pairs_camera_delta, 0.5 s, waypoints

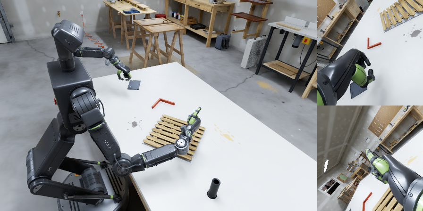R 167 37 1159, -23 -66 71, 97 -22 11, 0, tips 66 94 79, 22 35 65, 5 32 58, -12 29 53, -27 35 68. L -249 -183 1540, -4 81 58, -99 -10 7, 4, tips 18 -33 106, 18 -61 108, 7 -44 74, -10 -40 66, -21 -39 59. Base. Camera 942, 4 -81 -59

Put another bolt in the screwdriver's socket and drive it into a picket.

R: position x=-2 y=+4 z=+5 rotation rx=-0.3 ry=+0.0 rz=-0.1 grip=+1 thumb thumb_x=-2 thumb_y=+1 thumb_z=+0 index index_x=+0 index_y=+2 index_z=-4 middle middle_x=+0 middle_y=+4 middle_z=-2 ring ring_x=+0 ring_y=+3 ring_z=-3 little little_x=+0 little_y=+1 little_z=-3 | L: position x=+0 y=+0 z=+0 rotation rx=+0.0 ry=+0.0 rz=+0.0 grip=+1 thumb thumb_x=+0 thumb_y=+0 thumb_z=+0 index index_x=-1 index_y=+0 index_z=+0 middle middle_x=+0 middle_y=+0 middle_z=-1 ring ring_x=+0 ring_y=+0 ring_z=+0 little little_x=+1 little_y=+0 little_z=+0 | base forward=+0 left=+0 turn_left=+0.0
